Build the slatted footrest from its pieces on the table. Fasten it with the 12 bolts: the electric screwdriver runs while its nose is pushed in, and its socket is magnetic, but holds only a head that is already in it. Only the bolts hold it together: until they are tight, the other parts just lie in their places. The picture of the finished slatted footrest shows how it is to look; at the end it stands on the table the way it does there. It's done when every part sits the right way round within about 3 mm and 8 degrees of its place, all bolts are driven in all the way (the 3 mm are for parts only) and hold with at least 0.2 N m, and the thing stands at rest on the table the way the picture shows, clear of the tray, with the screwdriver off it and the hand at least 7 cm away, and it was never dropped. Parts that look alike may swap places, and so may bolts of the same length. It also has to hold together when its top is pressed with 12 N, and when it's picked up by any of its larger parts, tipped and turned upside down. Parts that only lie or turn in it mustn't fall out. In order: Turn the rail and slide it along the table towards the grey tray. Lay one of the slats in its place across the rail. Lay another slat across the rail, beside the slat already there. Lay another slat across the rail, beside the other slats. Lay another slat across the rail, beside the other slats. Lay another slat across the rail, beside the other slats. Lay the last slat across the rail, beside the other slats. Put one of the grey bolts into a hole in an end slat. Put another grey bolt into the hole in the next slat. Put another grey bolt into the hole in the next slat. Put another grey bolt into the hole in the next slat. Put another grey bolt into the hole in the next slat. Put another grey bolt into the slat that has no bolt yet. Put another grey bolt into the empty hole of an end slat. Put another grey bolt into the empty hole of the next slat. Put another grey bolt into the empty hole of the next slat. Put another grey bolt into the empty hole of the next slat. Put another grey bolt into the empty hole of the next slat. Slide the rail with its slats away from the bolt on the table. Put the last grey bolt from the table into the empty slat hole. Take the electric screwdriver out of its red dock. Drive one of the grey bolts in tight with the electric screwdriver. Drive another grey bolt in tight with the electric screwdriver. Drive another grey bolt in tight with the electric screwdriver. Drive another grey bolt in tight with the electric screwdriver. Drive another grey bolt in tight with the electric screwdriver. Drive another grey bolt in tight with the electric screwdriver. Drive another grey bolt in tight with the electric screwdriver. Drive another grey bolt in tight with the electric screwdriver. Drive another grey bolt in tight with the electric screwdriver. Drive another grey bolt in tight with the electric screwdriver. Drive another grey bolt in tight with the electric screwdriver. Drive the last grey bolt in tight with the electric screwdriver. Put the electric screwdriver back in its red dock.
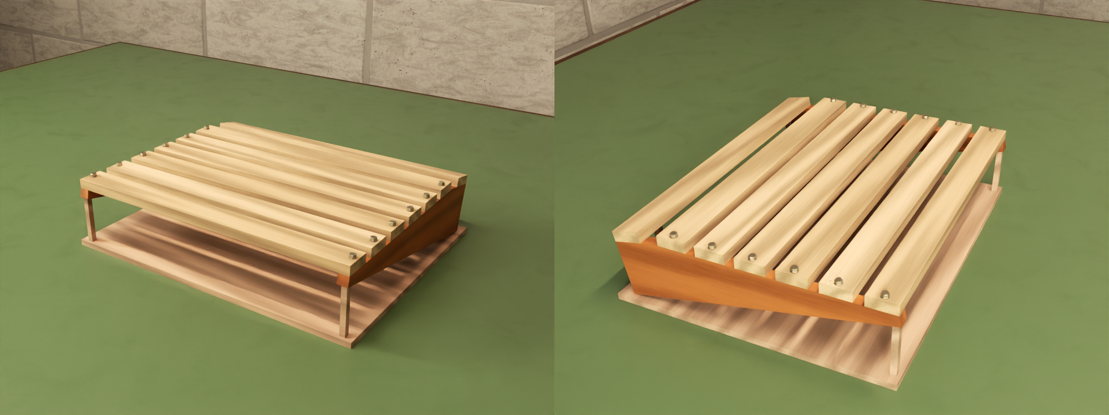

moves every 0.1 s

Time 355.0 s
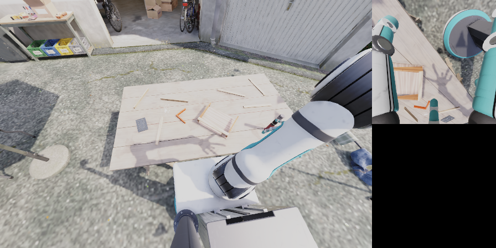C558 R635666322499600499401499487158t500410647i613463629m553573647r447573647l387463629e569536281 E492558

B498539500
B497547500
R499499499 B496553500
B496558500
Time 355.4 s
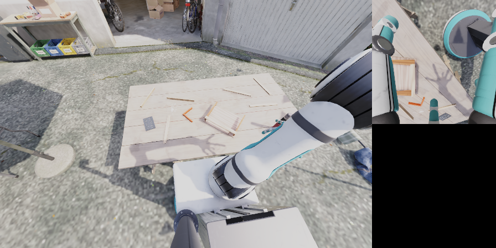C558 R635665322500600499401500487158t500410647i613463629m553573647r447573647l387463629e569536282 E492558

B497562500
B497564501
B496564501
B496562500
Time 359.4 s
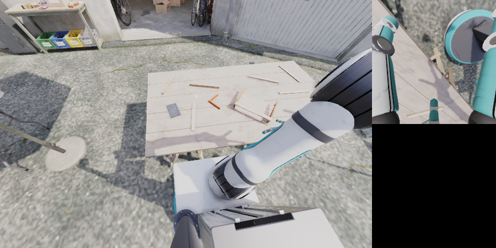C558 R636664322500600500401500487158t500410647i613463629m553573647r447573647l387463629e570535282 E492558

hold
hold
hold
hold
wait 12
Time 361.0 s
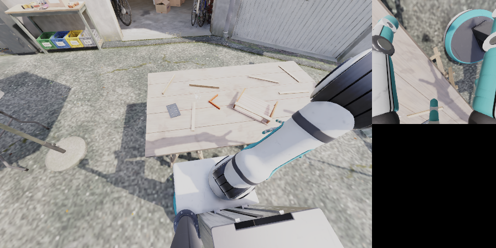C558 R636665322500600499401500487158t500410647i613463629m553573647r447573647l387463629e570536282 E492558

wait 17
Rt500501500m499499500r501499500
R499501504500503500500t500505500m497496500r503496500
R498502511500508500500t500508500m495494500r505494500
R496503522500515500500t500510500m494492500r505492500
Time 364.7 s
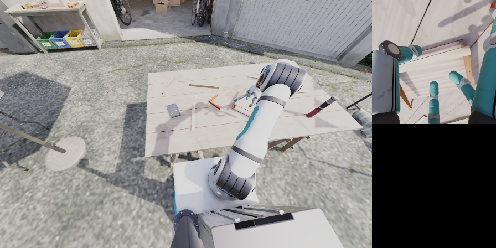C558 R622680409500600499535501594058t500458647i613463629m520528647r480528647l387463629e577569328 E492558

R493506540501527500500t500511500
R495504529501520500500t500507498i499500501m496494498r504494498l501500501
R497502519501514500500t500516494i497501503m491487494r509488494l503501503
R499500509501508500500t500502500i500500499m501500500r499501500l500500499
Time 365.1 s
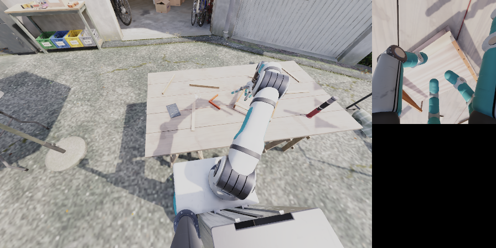C558 R621682421500600500559500581034t500473644i611464631m514520644r486520644l389464631e577581336 E492558

Ri501500499m503504501l499500499
R499499499
Ri504499496m502503501r498503501l496499496
Ri503499497l497499497
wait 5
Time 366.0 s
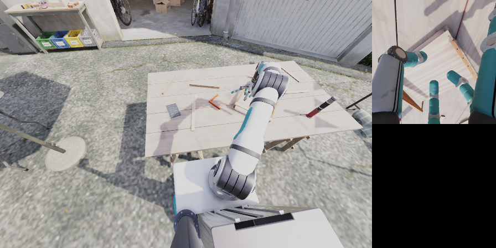C558 R621682421500600500559500580048t500468647i611464631m519526646r481526647l389464631e577582336 E492558

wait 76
R502502497501500499500t500498500m501502500r499502500
R507506493502500498500
R514513486504500497500
R521519479506499495500
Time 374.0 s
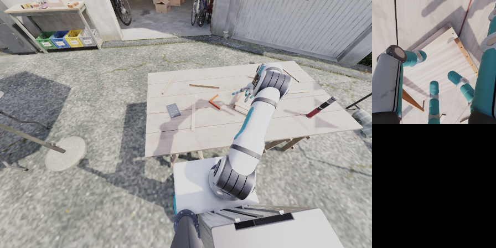C558 R623684419502600502559498580051t500467647i611464631m520527646r481527647l389464631e578580335 E492558

R526524474508499494500
R527526472509499494500
R525526474508500494500
R521526479507500495500
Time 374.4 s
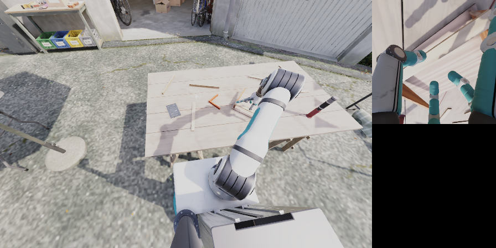C558 R635696408511598514557482580052t500466647i611464631m520528647r480528647l389464631e583575329 E492558

R515525487505500496500
R509522495
R505516500501500499500
R502510501
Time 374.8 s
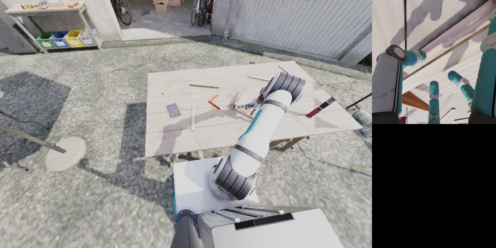C558 R640705406514597519557477579052t500466647i611464631m520528647r480528647l389464631e586579330 E492558

R500504500
hold
hold
Rt500502500m499498500r501498500
Rt500505500m497496500r503496500
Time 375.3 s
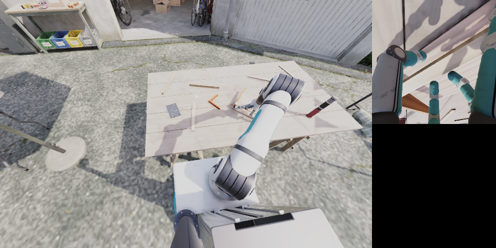C558 R640707406514597519557476579050t500467647i611464631m519527647r481527647l389464631e586580330 E492558

Rt500505500r503496500
Rt500505500m497496500r503496500
Rt500505500m497496500r503496500
Rt500505500m497496500r503496500
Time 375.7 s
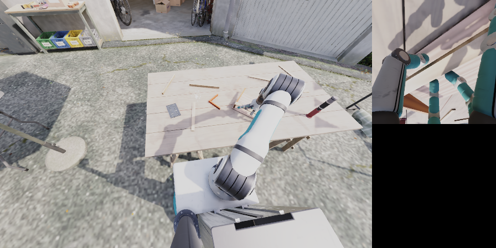C558 R640707406514597519557476579038t500474647i611464631m516522647r484522647l389464631e586580330 E492558

Rt500505500m497496500r503495500
Rt500505500m497496500r503495500
Rt500505500m497496500r503495500
Rt500505500m497495500r500499500
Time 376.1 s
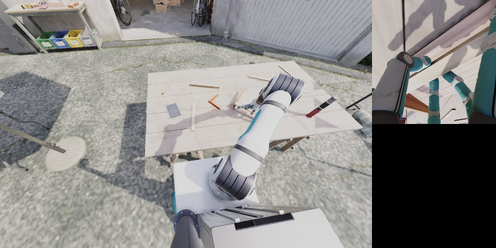C558 R640707406514597519557476579029t500479647i611464631m513519647r487519648l389464631e586580330 E492558

Rt500507496i501500499m496494497r504494496l499500499
Rt500519488i498501501m490485490r511484489l502501501
Rt500529479i496501504m484477482r517476482l504501504
Rt500530477i494502505m485476481r516475481l506502505
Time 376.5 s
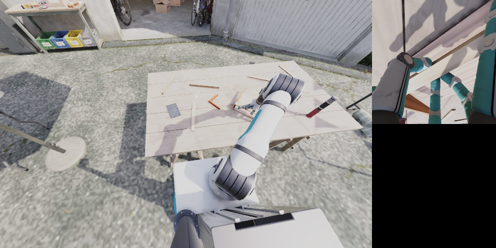C558 R640708406514597519557476579022t500481646i607465634m508517645r492517645l393465635e586581330 E492558

Rt500530478i495502504m488476483r513475483l505502504
Ri495502504m490476484r510475484l505502504
Ri494502504m491475484r509475484l506502504
Rr509474484
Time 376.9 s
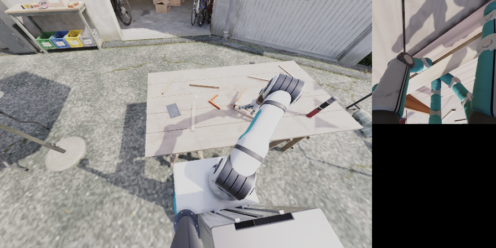C558 R640708406514597519557476579022t500481645i602467639m508517645r493517645l398467639e586581330 E492558

Rm492475484r508474484
Ri496501502l504501502
Ri495501503m492474484l505501503
Ri495501503m493474484r507473484l505501503
Ri496501502l504501502
Rm494474484r506473484
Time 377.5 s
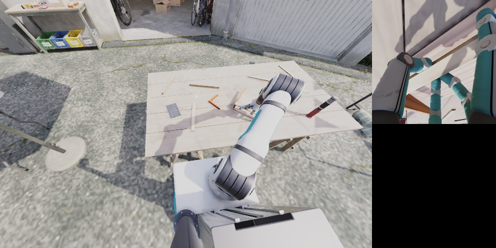C558 R640708406514597519557476579022t500481645i593470644m508517645r492517645l407470644e586581330 E492558

hold
Ri498501501r505473484l502501501
Ri498501501m495474484l502501501
R498498499
R496498499500502500500i498501501r504473484l502501501
R492498499500505500500m496474485
R488498499501508499500r503473484
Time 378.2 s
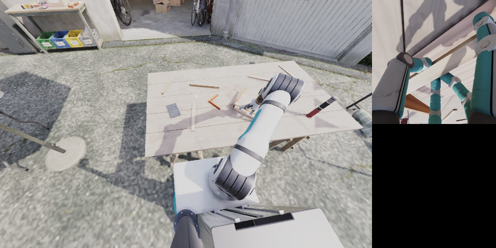C558 R639708406514597518559477577022t500481646i590471645m509517645r492517645l410471645e585580330 E492558

R484498499501511499500m496474485
R480498499500514500500m496474485r502472485
R477498499500517500500
R474498499500519500500r501472485
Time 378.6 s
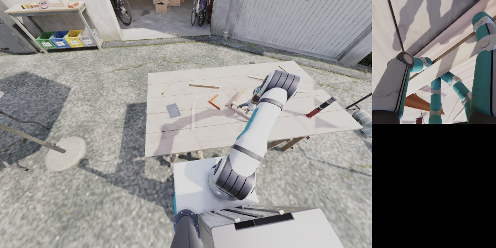C558 R633708406518597516571476567022t500481646i589470645m510516645r493517645l411471645e581577332 E492558

R472498500500521500500m496475486r500471485
R473498501500522500500r499471485
R474498502501522500500
R476498502501523500500m496476486r498471485
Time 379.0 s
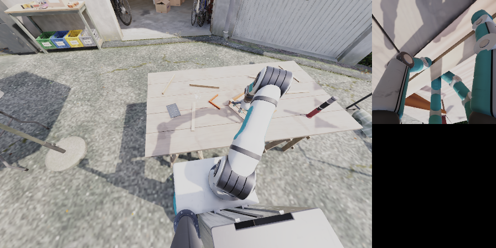C558 R620707407522597509588476540022t500481646i589468645m511515645r493517645l411471645e574576334 E492558

R477498503500523500500
R478498504500523500500r497470485
R480498504500523500500
R481498504501522500500t501531477m496476486
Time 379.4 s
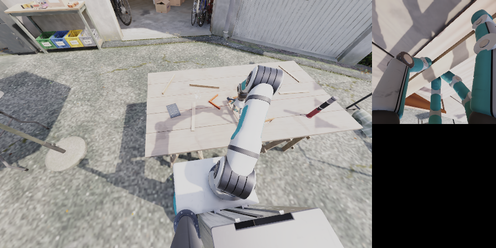C558 R612707408524597503596475514022t500481646i589468645m511515645r493517646l411471645e569577337 E492558

R482498505501522500500t501531477m497476486r496470484
R484498505500522500500t501531477
R486498505500523500500t501531478m497476487
R487499505501523500500t501531478r495469485
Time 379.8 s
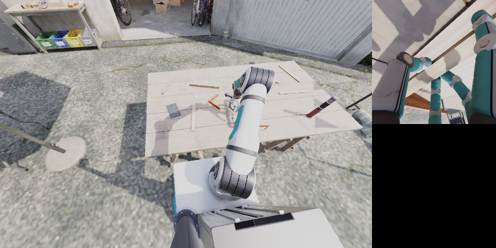C558 R605707411524597494595475481022t500480646i589468645m511515645r492517646l411471645e565580340 E492558

R488499504501522500500t501531477
R488499504500522500500t501531477m497477487r494469484
R490499503500522500500t501531477
R491499503500523500500t501531477m497477487r494468484
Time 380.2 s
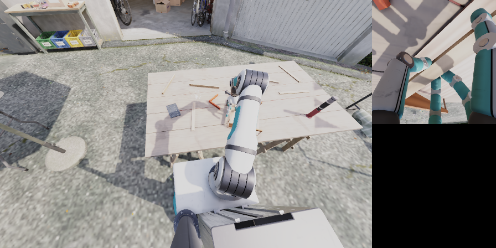C558 R600707413521597487585475453023t500480646i589466645m512515645r492517646l411471645e564584343 E492558

R493499502500523499500t501531477r493468484
R494499501501523499500t501531477
R495499500501523500500t501531477
R496499500500523500500t501531477
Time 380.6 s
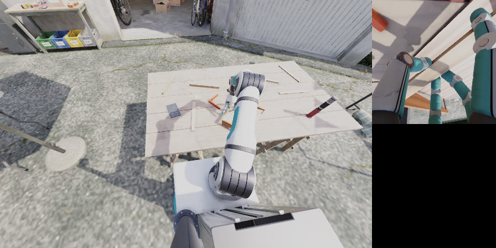C558 R598707413517597481566475430023t500481646i589465645m513515646r492518646l411471645e564588344 E492558

R497499500500523500500t501531477
R498499498500524500500t501531477
R499499497500524500500t502531477
R500499496501524499500t502531477m495478487
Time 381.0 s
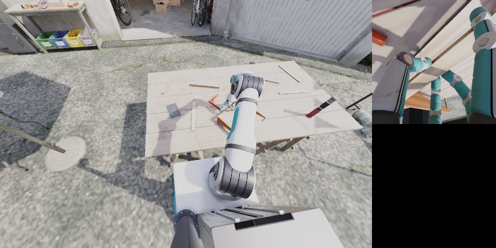C558 R597707413510597477542475413023t500481646i589464644m513515646r492518646l411471645e565592345 E492558

R500499495501522499500t502531477
R501499495500521500500t502531478r494466483
R501499496500519500500t502530478
R501499496500516499500t502531478m494478487
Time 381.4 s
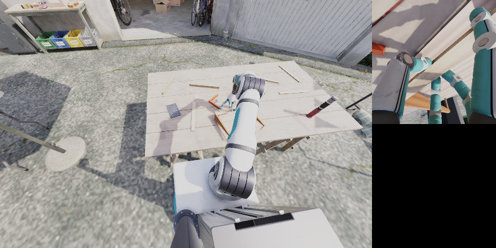C558 R597707412504597475517475405024t500481645i588463644m513515646r492518646l411471645e567593345 E492558

R500499496501512499500t502530478
R500499497501509500500t502530478r494466483
R500499498500507500500t501518489i500503500m495488494r502481491
Rt500502499i499500500m500499499r500498499
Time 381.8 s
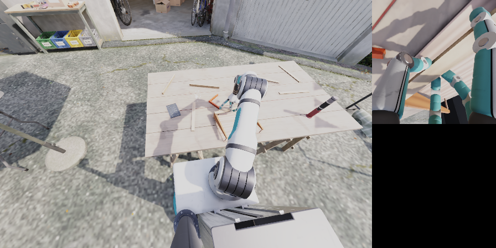C558 R597707411501597475506475403024t500481646i588464644m513515646r491518646l411471645e568593344 E492558

Rt500499500i500499500m501500500r500501500
R500499498i500501500m501500500r499500500
Rt500499500m501500500r498499500
Rr498500500
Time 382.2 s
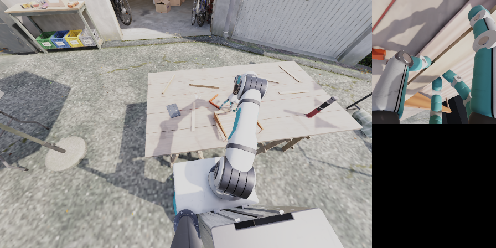C558 R597707411501597475504475403029t500478646i587462644m514517646r492521647l411471645e568593344 E492558

Rt500496500m503503500r496502500
Rt500491500i512501495m505508500r491506500l489496493
Rt500489500i516503493m505509500r489507499l483494489
R500499499t500494500i524503486m503506500r492504500l482494488
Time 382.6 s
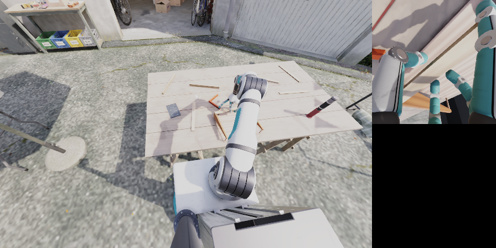C558 R597707411501597475504475403046t500469646i598462639m519524646r483526646l399467638e568593344 E492558

Ri520503486r497501500l487496490
Ri516503488l492497494
Ri514502488l495498496
Ri509501491
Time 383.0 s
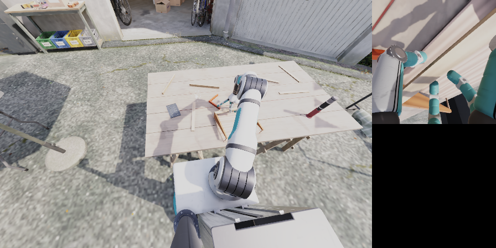C558 R597707411501597475504475403048t500468646i619465624m519525646r481526646l388463630e568593344 E492558

R500496500i500499500l499500499
R499491501i494499506
R499483504
R499472506i496499504l498499498
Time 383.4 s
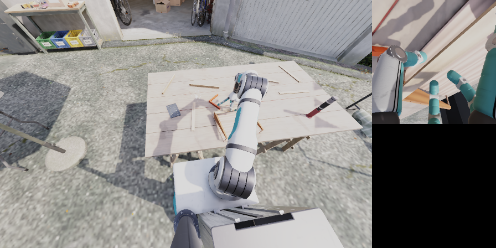C558 R597703412501597475504475403048t500468646i615464627m519525646r481526646l390464631e568591344 E492558

R499464508l497499497
R499463508
R499472505
R499485502
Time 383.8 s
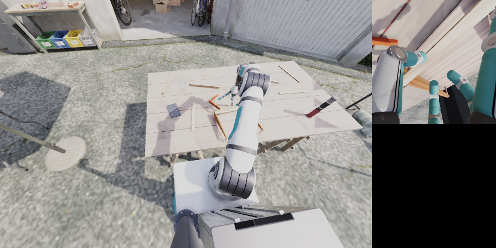C558 R597690415501597475504475403048t500468646i612464630m519525646r481526646l388464630e567586343 E492558

hold
hold
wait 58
Rt500495502m502504502r497504502
Rt500479505m512517505r488517505
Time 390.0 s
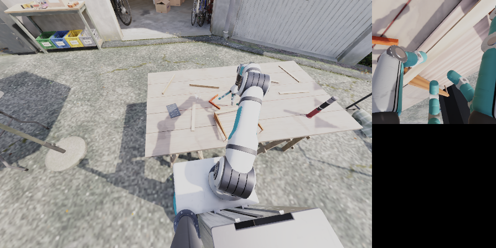C558 R597690415501597475504475403049t500467647i612464630m520526647r481527647l389464630e567586343 E492558

Rt500462505m523533504r476532504
Rt500454500m528539500r472538500
Rt500462495m523532495r477532495
hold
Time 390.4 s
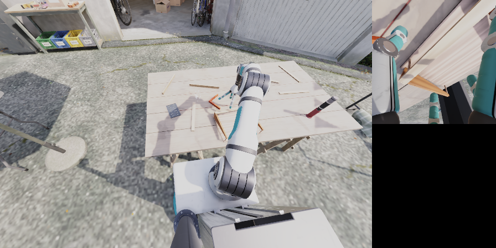C558 R597690415501597475504475403145t500419650i612464630m547564650r453564650l389464630e567586343 E492558

hold
hold
hold
hold
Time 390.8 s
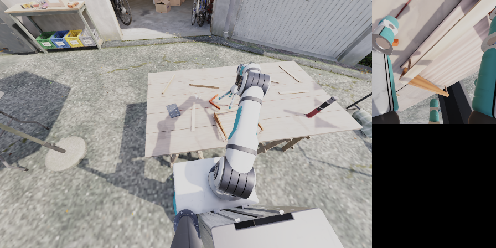C558 R597690415501597475504475403158t500410646i612464630m553572646r447573646l388464630e567586343 E492558

hold
R498499499501499500500t500505500m498497500r502497500l499500499
R493499499502497500500t500509500m496495500r504494500
R485499500503493501500t500511500m494492500r506492500
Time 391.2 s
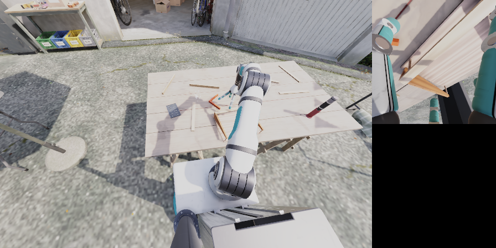C558 R596690415501597475505475403158t500413647i612464630m551570647r449571647l389464631e566585342 E492558

R475501500505488502500t500511500m494492500r506492500
R466503500507483503500t500508500m494492500r506492500
R458504501508479503500t500506500m494492500r506492500
R452505502509477503500t500505500m493491500r506491500
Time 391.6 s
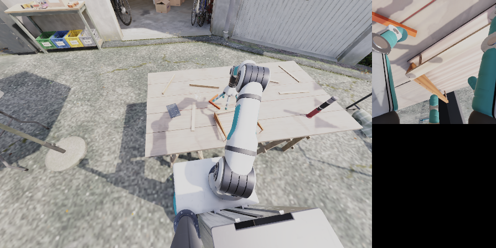C558 R582691416502599485529485405131t500427647i612464630m543559647r457559647l390464632e559577340 E492558

R450505502510476503500t500505500m493490500r507491500
R451505502510475502500t500506500m493490500r507490500
R451505502510475501500t500507500m493491500r507490500
R451505502510475500500t500508500m493491500r507490500
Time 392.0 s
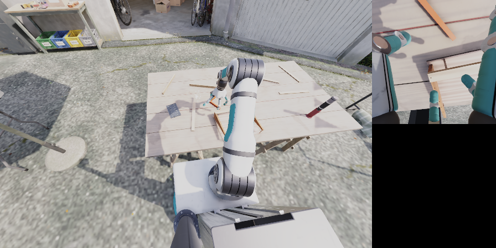C558 R561694418503600500562499421107t500434647i612464630m535548647r465548647l390464632e550569338 E492558

R451505501510475499500t500508500m493491500r507491500
R451505502510475498500t500508500m493490500r507491500
R450505502509476497500t500508500m493490496r507491496
R450505502509476496500t500509500m493490492r507490492
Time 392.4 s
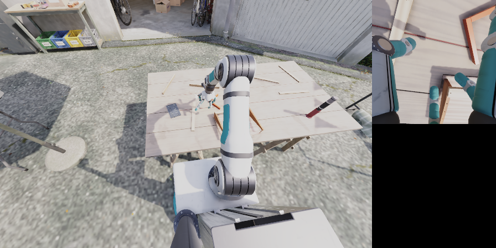C558 R543696420503599513584505445086t500443647i612464630m528538647r472539647l390464632e539565336 E492558

R451505502510476495500t500510500m494491489r506491490
R455505501510477495500t500511498m496494492r504494492
R460504501508480495500t500511494m497497494r503496494
R468504501506484496500t500511491m498497497r502497496
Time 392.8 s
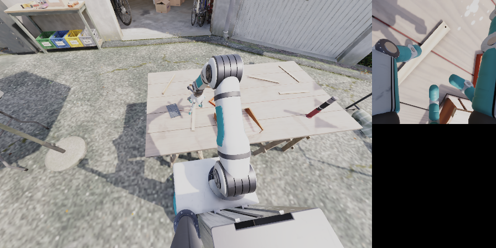C558 R521699422504596529598502481058t500457644i612464630m520527635r480527635l390464632e529564335 E492558

R477503501505489497500t500511489m498498498
R487501500503493499500t500509494i501500499m499498499
R495500499t500508499i499500501m495493496r505493496l499500499
Rt500513496i497501503m491488492r509488492l502501502
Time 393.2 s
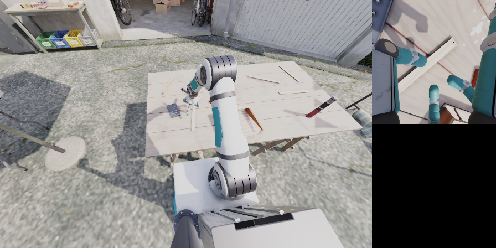C558 R514700423503594534600500493045t500470635i611464631m517524632r482525632l390464632e526565334 E492558

R501499499500500500500t500517489i494502505m490486489r511486489l505501504
Rt500493501i499500500m504505503r497505503l499499499
Rt500489502i504499496m507510506l496498496
Rl494498495
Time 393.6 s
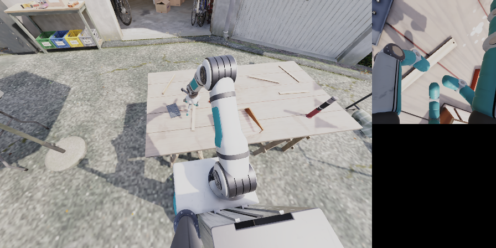C558 R513700423503594534600500493029t500476632i607465634m513517628r488518628l392465634e526565334 E492558

Rt500497499
hold
hold
hold
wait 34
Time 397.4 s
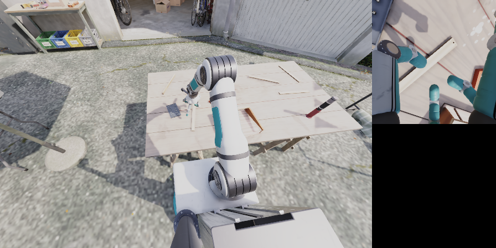C558 R513700423503594534600500493046t500469632i612464629m518525632r482525633l387463629e526565334 E492558

R502501498499500500500
R503505494497500500500
R504510488493500501500
R505515482489501501500
